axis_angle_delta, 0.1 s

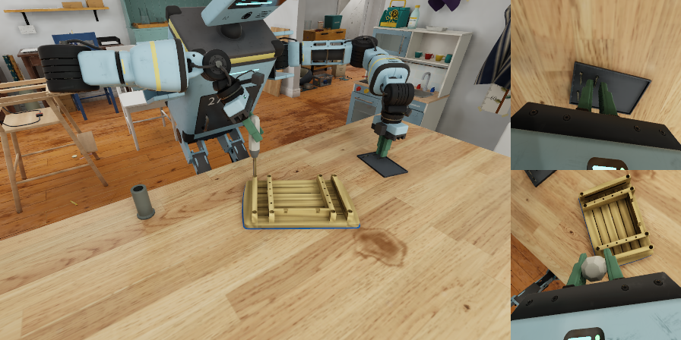R 460 -111 184, 32 40 -86, 78 -63 0, 30. L 573 347 31, 0 0 -100, 97 -26 0, 12. Base. Camera 1020 -490 506, -70 46 -55, 56 83 -1

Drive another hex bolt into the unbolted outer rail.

right position: 0.0 0.0 -0.1; rotation: 0.58 0.77 -0.26 0.1; gripper: 0.0
left position: 0.0 0.0 -0.3; rotation: 0.00 0.00 1.00 0.5
